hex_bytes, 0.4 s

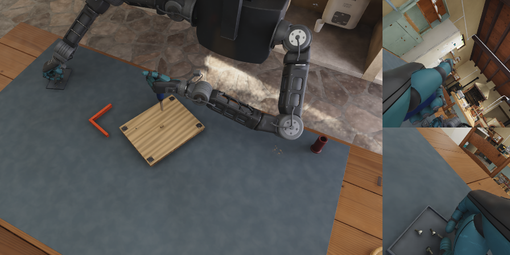R -714 1164 1052, -3 100 -1, -100 -4 -3, 3, tips 17 34 106, 18 60 108, 6 44 74, -10 40 66. L -159 831 805, -59 -6 80, 80 4 59, 0, tips 61 -97 79, 22 -37 73, 5 -38 75, -11 -35 72. Base. Camera 1172, 0 84 54, 100 0 0

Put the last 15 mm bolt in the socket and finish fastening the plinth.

822805849800800800F70800800800800800800800800800800800800800800800800800800FFF800800800800800800800800800800800800800800800
